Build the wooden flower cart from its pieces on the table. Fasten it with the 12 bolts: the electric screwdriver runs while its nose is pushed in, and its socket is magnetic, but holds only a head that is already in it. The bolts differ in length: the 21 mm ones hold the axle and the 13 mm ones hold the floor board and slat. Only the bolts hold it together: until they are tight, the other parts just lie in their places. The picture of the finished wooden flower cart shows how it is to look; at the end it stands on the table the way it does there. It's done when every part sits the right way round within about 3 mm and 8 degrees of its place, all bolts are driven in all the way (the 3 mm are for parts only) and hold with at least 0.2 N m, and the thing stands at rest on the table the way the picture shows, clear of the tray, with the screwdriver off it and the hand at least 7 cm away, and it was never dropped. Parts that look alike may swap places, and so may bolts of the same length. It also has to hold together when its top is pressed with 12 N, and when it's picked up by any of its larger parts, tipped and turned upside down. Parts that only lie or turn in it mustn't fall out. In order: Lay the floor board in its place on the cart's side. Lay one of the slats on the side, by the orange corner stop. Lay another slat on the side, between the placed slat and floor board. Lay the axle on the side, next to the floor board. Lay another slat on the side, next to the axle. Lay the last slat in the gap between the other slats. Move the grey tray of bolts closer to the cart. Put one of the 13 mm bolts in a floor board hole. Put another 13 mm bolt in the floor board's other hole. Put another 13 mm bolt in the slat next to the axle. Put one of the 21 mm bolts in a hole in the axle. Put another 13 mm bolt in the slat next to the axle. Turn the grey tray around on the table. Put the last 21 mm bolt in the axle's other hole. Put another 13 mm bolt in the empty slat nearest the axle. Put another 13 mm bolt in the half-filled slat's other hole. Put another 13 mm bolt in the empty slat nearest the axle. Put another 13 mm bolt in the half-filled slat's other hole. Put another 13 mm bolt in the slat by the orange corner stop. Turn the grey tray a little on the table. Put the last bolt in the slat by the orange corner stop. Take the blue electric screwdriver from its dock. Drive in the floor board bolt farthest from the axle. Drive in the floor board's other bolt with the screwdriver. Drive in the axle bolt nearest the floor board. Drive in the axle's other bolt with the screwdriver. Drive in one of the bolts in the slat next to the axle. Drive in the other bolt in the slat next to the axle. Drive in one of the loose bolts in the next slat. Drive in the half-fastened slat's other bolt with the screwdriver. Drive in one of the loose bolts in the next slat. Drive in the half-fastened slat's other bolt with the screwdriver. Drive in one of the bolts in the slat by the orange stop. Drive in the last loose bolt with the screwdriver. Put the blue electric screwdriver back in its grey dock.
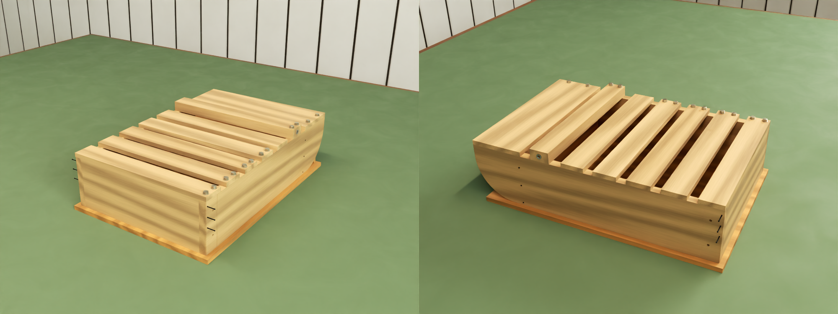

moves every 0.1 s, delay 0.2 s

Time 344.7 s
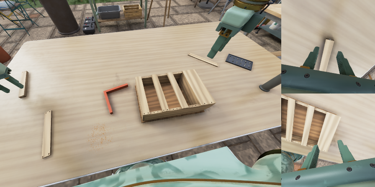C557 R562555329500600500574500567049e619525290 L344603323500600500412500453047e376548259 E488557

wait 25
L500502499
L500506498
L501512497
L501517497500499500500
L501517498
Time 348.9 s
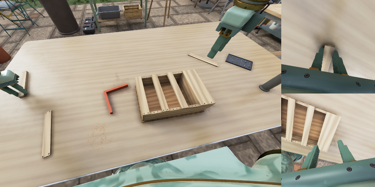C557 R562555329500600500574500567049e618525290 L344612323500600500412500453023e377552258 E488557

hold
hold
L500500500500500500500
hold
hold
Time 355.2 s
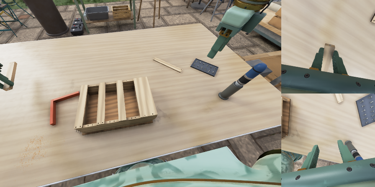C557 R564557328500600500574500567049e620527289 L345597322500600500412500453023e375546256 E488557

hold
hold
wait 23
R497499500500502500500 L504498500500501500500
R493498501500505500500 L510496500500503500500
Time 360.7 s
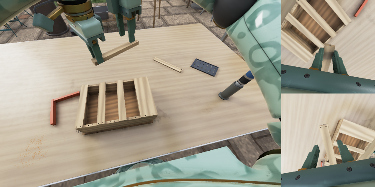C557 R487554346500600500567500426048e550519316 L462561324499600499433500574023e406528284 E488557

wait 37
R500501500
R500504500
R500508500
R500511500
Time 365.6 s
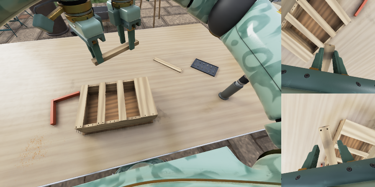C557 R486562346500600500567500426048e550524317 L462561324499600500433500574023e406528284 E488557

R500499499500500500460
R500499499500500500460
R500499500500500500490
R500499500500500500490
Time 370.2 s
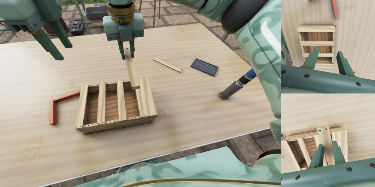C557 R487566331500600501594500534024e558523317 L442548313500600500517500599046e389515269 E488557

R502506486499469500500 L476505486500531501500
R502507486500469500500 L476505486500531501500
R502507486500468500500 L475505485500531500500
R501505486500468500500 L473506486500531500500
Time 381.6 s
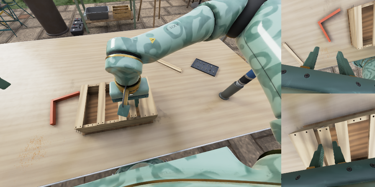C557 R491593294499600500402499483024e559525317 L402557294500600500595500469046e367519232 E488557

R499502500
R500502500
R500502500
hold
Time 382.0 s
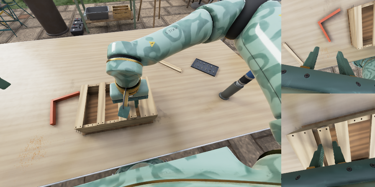C557 R491595294499600500402499483024e558526318 L402557294500600500595500469046e367519232 E488557

R501500499
hold
hold
hold
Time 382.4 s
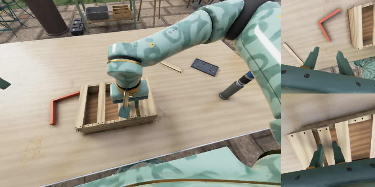C557 R491595294499600500402499483024e559526318 L402557294500600500595500469046e367519232 E488557

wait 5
R500500500500500500514
R500500500500500500506
hold
hold
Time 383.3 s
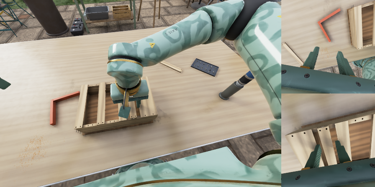C557 R491595294499600500402499483030e559526318 L402557294500600500595500469046e367519232 E488557

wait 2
R500499499
R500497499
R500494499
R500491500
R500489500501500500507
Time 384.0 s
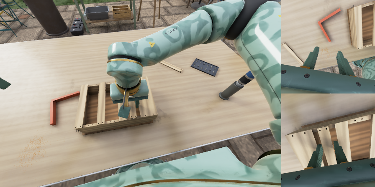C557 R491594294499600500402499483030e559526318 L402557294500600500595500469046e367519232 E488557

R500488500
R501489499500500500508
R501492499
R500495499
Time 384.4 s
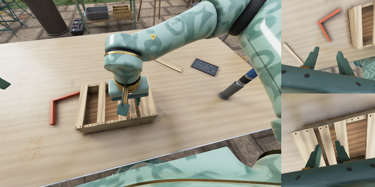C557 R491590294499600501402499483045e559523317 L402557294500600500595500469046e367519232 E488557

R500497500
hold
hold
hold
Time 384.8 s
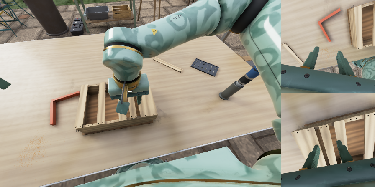C557 R491588294499600501402499483045e559522317 L402557294500600500595500469046e367519232 E488557

R500500499
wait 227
E510500
E535500
E567500
E593500
E599500
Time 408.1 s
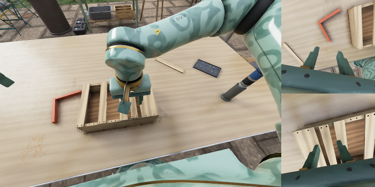C557 R492588294499600501401499485045e561522316 L403557296500600500594500467046e367519235 E492557

E584500
E553500
hold
hold
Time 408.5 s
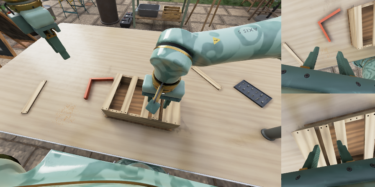C557 R515586295499600501402499521045e586520290 L432555328500600500576500435046e377517284 E515557

hold
hold
hold
hold
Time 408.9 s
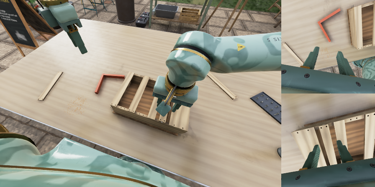C557 R522586291500600501406499534045e592520277 L445554335500600500567500426046e384517299 E518557

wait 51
R500499499 L499500499500499500500
R501497499 L497501499500495500500
R501494499 L493503498500490500500
R501490499 L489506498500484500500
R502487499500502500500 L485509498500478500500
R506482499500506500500 L481511498500472500500
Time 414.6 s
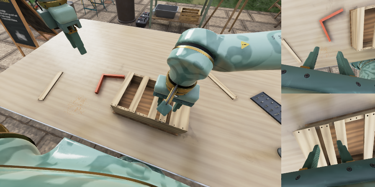C557 R522584291500600501406499534045e593518277 L442556335500600500577500436046e382518298 E518557

R511478498500511500500e510493491 L479512498500469500500
R516477498500515500500 L479513497500468501500
R519478499500519500500 L479513497500467501500
R522479498499521500500 L479513498500467500500
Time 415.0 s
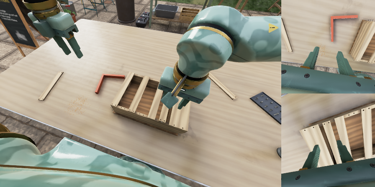C557 R527575291500600501412499548045e597515273 L433562334500600500597500476046e377523292 E518557

R524479497499522500500 L478512500500467500500
R525481495500522500500 L479511499500467500500
R525483496500522499500 L480510498500468501500
R525485497499522499500 L480511498500468501500
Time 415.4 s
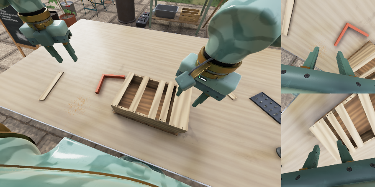C557 R538572289499600501432499573045e607517264 L426573333500600499597500525046e373534286 E518557

R524486498499522500500 L480511498500467500504
R524486498500522500500 L480511497501467500500
R524485497500522499500 L479511496500468501500
R524486497500522499500 L478511496500468501500
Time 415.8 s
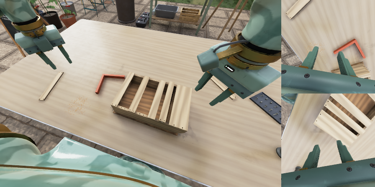C557 R549566289499600501460499592045e614516256 L417578332500600500573500568050e370537279 E518557

R524488498500522500500 L478512497500467500500
R524490498500522500500 L478512497500467500500e494510485
R524491498500522500500 L478512497500467500500
R523493498499522499500 L479511497500468500500
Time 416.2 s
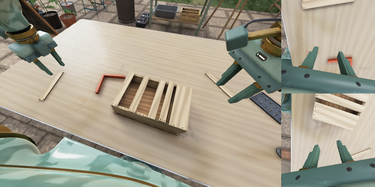C557 R560561288500600501492499600045e620515248 L408583331500600499533500594050e367540273 E518557

R522493498500522499500 L479510497500468500500
R522494497500522500500 L479511497500467501500e497508488
R523495498500522500500e508500483 L479512498500467501500
R524496498499522500500 L479512499500467500500e498508489
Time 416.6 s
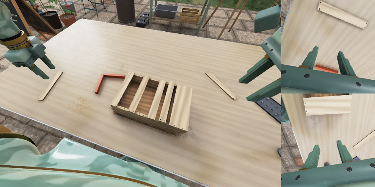C556 R571552289500600501526499597045e625510242 L400582332500600499484501599050e366537269 E518557

R523496496500522499500e507501483 L478511497500467500500
R523500497500522499500 L479512498500468500500e499512490
R523497498500522499500 L480510499500468500500
R523500497499522500500e506503486 L479513497500467500500
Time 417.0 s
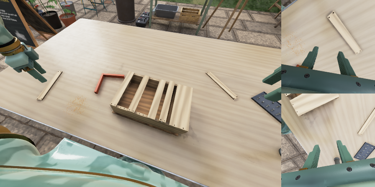C556 R581549288500600501556499583045e628511235 L391586331501600500440501580050e365539264 E518557

R523499498500522500500 L480512498500468501500e500507491
R524502498500522499500e505504486 L480513497500468501500
R526506499499522499500 L480515499500469500500
R525504499500522499500 L483514500501474500500e501508494
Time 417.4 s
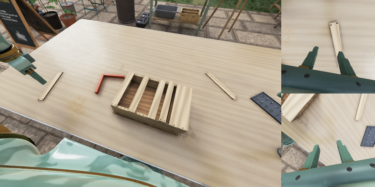C557 R590556285500600500580500560045e629519227 L381598328500600499409501542050e364548258 E518557

R522506495500521500500 L487516497500481500500
R520506497501519500500 L492517498500488500500
R518506499500516500500 L495517499500493500500
R512504499500511499500 L497511500
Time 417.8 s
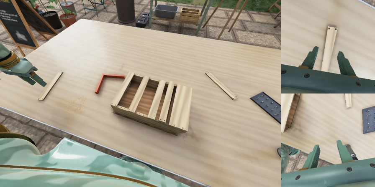C557 R600559284500600500595500532045e631521221 L375605328501600499401501512050e364551257 E518557

R506502498500507499500 L499507500
R503501499
R501500500
hold
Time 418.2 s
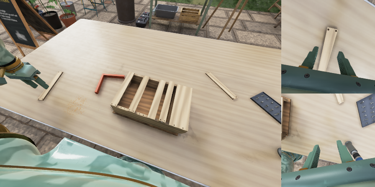C556 R605555286501600500598499520045e633518222 L376604330501600500400501510050e365547259 E518557

hold
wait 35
L499501499
L499505499
L500510499
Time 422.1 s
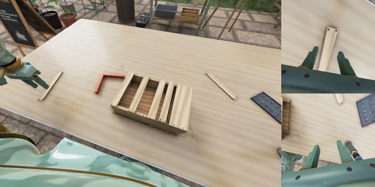C556 R605555286501600500598499521045e633518222 L376604330501600500401501510050e365547259 E518557

L500514499e501506500
L499515499
L500512499
L500509499
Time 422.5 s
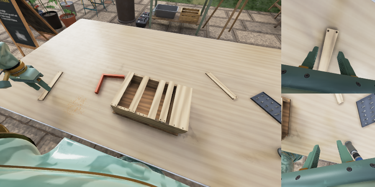C556 R605555286501600500598499521045e633518222 L376610330501600500401501510050e366548259 E518557

L500506499
hold
hold
L500500500500500501460
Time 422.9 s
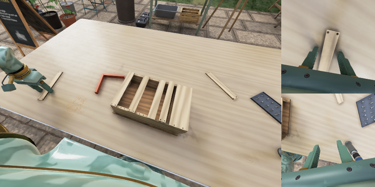C556 R605555286501600500598499521045e633518222 L376613330501600500401501510050e366549259 E518557

L500500500500500501460
L500500500500500500460
L499500499500500500490
L499500499500500500490
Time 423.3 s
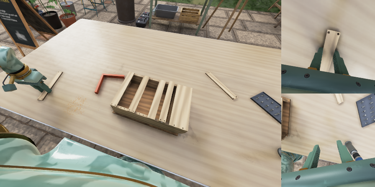C556 R605555286501600500598499521045e633518222 L376613330500600500401500510027e366548259 E518557

L500500500500500500490
L500500500
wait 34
R499498503500499501500 L499498500
R497496508501498502500 L499496500
R493494516502496505500 L500491500
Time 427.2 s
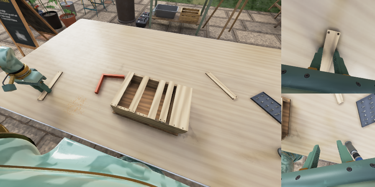C556 R605555286501600500598500521045e633518222 L376613330500600500401500510027e366548259 E518557

R490492525503494507500 L502487500500501499500
R485489535504492510500 L508483500500503497500
R480486542506490512500 L516480500499507494500
R475484545508489513500 L525479499498512491500
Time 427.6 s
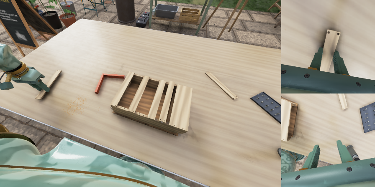C556 R601552295492600502596507528045e631516230 L376608330501600500401501511027e366547259 E518557

R472483545509488514500 L533478499498517487500
R470483543510487516500 L540479500498520484500e502498511
R468483540511487516505 L545481501499521481500
R464482536513487516500 L547482500500522480500
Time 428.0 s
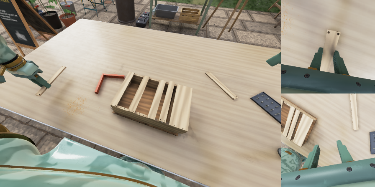C556 R590545314471595509587522545045e626516244 L388599330516599496406516531027e366546262 E518557

R459483533515487517500 L547483499502522479500
R456483531516487518500 L548480499504521479500
R454484527517487518500 L548480498505520478500
R451486521519488518500 L548480499506519478500
